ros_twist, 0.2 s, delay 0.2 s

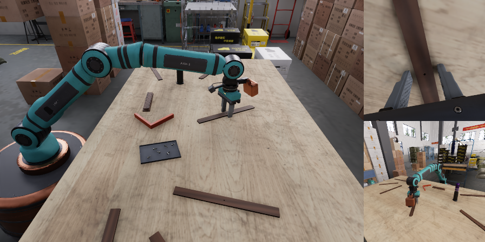R 1051 -171 12, 1 0 -100, -29 96 0, 43. Base. Camera 731 -994 572, 10 81 -58, 99 -13 -1

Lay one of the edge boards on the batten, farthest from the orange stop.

twist: {linear: {x: 0.000, y: 0.000, z: 0.000}, angular: {x: 0.00, y: 0.00, z: 0.00}}
gripper: {position: 0.046}
cmd_vel: {linear: {x: 0.000, y: 0.000}, angular: {z: 0.00}}
